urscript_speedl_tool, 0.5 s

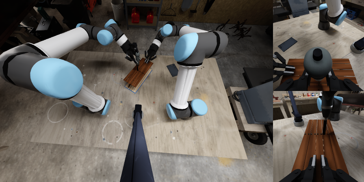R 101 693 591, -49 49 -72, -83 0 56, 10. L 2 575 501, 62 67 -41, -56 1 -83, 31. Camera 839, 0 93 37, 100 0 0

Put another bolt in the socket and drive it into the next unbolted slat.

speedl(in_tool([0.000, 0.000, 0.000, 0.00, 0.00, 0.00]), a=5) # right
rq_move(225) # right
speedl(in_tool([0.000, 0.000, 0.001, 0.00, 0.00, 0.01]), a=5) # left
rq_move(224) # left
